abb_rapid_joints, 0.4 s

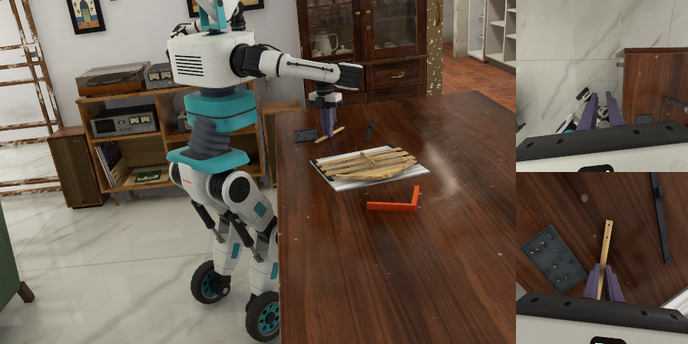R joints 65 59 -81 121 -107 86 56, 372 -244 25, 0 0 -100, 10 -100 0, 12. L joints 102 56 -76 116 -73 108 -61, 377 241 265, 0 0 -100, 81 -58 0, 20. Torso joints 317. Base. Camera -1053 -1538 663, 58 72 -37, 74 -66 -13
T_ROB_R: MoveAbsJ [65.1,59.1,-80.5,121.1,-107.1,86.1,56.0], vmax, fine, tool0;
T_ROB_R: g_MoveTo 12.2;
T_ROB_L: MoveAbsJ [102.2,55.7,-76.3,116.1,-72.7,108.0,-61.5], vmax, fine, tool0;
T_ROB_L: g_MoveTo 19.7;
Set_torso [316.8];
Set_base [0.0,0.0,0.0];

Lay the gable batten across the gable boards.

T_ROB_R: MoveAbsJ [67.4,66.7,-75.9,123.6,-100.9,89.3,63.4], vmax, fine, tool0;
T_ROB_R: g_MoveTo 0.0;
T_ROB_L: MoveAbsJ [102.2,55.7,-76.3,116.1,-72.7,108.0,-61.4], vmax, fine, tool0;
